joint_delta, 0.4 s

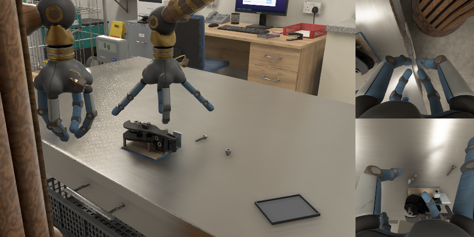R joints 34 71 -120 82 73 -60 -139, 665 -173 61, -1 -1 -100, -96 -29 1, 79, tips 0 -57 179, 146 0 158, 0 42 173, -146 0 157. L joints 52 34 -114 118 31 -101 71, 404 16 108, 0 0 -100, -100 3 0, 29, tips 0 24 179, 24 0 179, 0 -24 179, -23 1 179. Torso joints 513. Base. Camera -404 -375 488, 92 14 -37, 15 -99 1

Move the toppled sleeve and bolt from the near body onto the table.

R490476497465490516482470t500519489i500500500m500489489r500500500 L500500500500500500500499t500500500i500500500m500500500r500500500 B500500500
